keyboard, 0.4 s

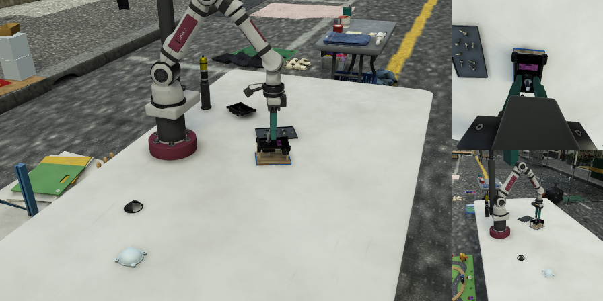R 130 682 1378, 1 100 0, -1 0 -100, 24. Camera 1535, -2 47 88, 100 4 0

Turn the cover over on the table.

> r24
